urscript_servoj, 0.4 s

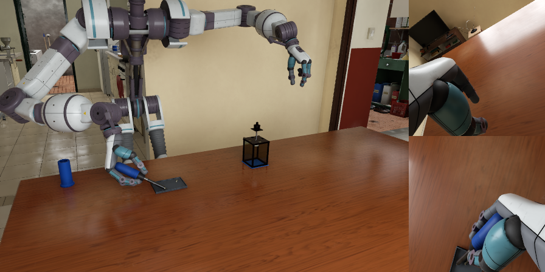R joints 42 45 -45 114 33 -69 155, 665 -145 50, 48 71 -52, 14 -65 -75, 17, tips 21 38 153, 33 76 154, 9 74 155. L joints 90 111 -81 118 75 -44 27, 476 648 295, 0 0 -100, -98 -18 0, 19, tips 21 -31 153, 23 -85 155, 8 -54 93. Torso joints 503. Base. Camera 1620 -302 522, -87 36 -33, 39 92 0
servoj([0.7415, 0.7840, -0.7906, 1.9824, 0.5730, -1.2006, 2.7009]) # right
rq_move(219) # right
set_thumb([0.021, 0.038, 0.153]) # right
set_index([0.033, 0.076, 0.154]) # right
set_middle([0.009, 0.074, 0.155]) # right
servoj([1.5722, 1.9328, -1.4085, 2.0654, 1.3174, -0.7680, 0.4672]) # left
rq_move(215) # left
set_thumb([0.021, -0.031, 0.153]) # left
set_index([0.023, -0.085, 0.155]) # left
set_middle([0.008, -0.054, 0.093]) # left
set_torso([0.503])
set_base([0.000, 0.000, 0.0000])

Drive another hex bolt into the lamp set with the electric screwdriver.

servoj([0.7624, 0.7489, -0.7802, 1.9596, 0.6248, -1.2575, 2.7292]) # right
rq_move(251) # right
set_thumb([0.026, 0.059, 0.147]) # right
set_index([0.031, 0.060, 0.148]) # right
set_middle([0.009, 0.068, 0.152]) # right
rq_move(216) # left
set_thumb([0.022, -0.030, 0.153]) # left
set_middle([0.008, -0.055, 0.092]) # left
set_base([0.000, 0.000, -0.0001])
